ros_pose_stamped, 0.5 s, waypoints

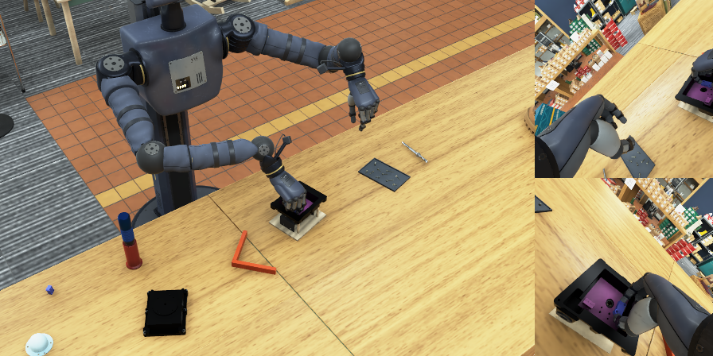R 611 63 75, 0 1 -100, 95 31 0, 12, tips 15 27 124, 15 64 125, 7 44 67, -10 41 60, -21 41 54. L 579 325 263, 0 0 -100, -99 16 0, 16, tips 15 -25 125, 15 -69 125, 7 -43 74, -10 -40 66, -22 -39 59. Base. Camera 1673 -763 1415, -61 42 -67, 57 82 -1
right_pose: {position: {x: 0.6111, y: 0.0629, z: 0.0749}, orientation: {x: -0.586, y: -0.810, z: -0.004, w: 0.005}}
right_gripper: {position: 0.0121}
right_thumb: {thumb_x: 0.0152, thumb_y: 0.0271, thumb_z: 0.1241}
right_index: {index_x: 0.0154, index_y: 0.0644, index_z: 0.1255}
right_middle: {middle_x: 0.0067, middle_y: 0.0442, middle_z: 0.0666}
right_ring: {ring_x: -0.0101, ring_y: 0.0412, ring_z: 0.0600}
right_little: {little_x: -0.0215, little_y: 0.0407, little_z: 0.0542}
left_pose: {position: {x: 0.5790, y: 0.3250, z: 0.2628}, orientation: {x: 0.648, y: -0.762, z: 0.000, w: 0.001}}
left_gripper: {position: 0.0164}
left_thumb: {thumb_x: 0.0151, thumb_y: -0.0248, thumb_z: 0.1245}
left_index: {index_x: 0.0151, index_y: -0.0690, index_z: 0.1253}
left_middle: {middle_x: 0.0066, middle_y: -0.0434, middle_z: 0.0739}
left_ring: {ring_x: -0.0099, ring_y: -0.0399, ring_z: 0.0658}
left_little: {little_x: -0.0215, little_y: -0.0394, little_z: 0.0594}
base: {forward: 0.0000, left: 0.0000, turn_left: 0.000}

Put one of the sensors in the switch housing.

right_pose: {position: {x: 0.6115, y: 0.0632, z: 0.0770}, orientation: {x: -0.586, y: -0.810, z: -0.004, w: 0.005}}
right_gripper: {position: 0.0000}
right_thumb: {thumb_x: 0.0156, thumb_y: 0.0321, thumb_z: 0.1230}
right_index: {index_x: 0.0160, index_y: 0.0595, index_z: 0.1244}
right_middle: {middle_x: 0.0066, middle_y: 0.0445, middle_z: 0.0661}
right_ring: {ring_x: -0.0102, ring_y: 0.0417, ring_z: 0.0594}
right_little: {little_x: -0.0210, little_y: 0.0408, little_z: 0.0538}
left_pose: {position: {x: 0.5791, y: 0.3250, z: 0.2628}, orientation: {x: 0.648, y: -0.762, z: 0.000, w: 0.001}}
left_gripper: {position: 0.0162}
left_thumb: {thumb_x: 0.0151, thumb_y: -0.0250, thumb_z: 0.1245}
left_index: {index_x: 0.0150, index_y: -0.0685, index_z: 0.1252}
left_middle: {middle_x: 0.0057, middle_y: -0.0434, middle_z: 0.0737}
left_ring: {ring_x: -0.0099, ring_y: -0.0405, ring_z: 0.0649}
left_little: {little_x: -0.0214, little_y: -0.0394, little_z: 0.0594}
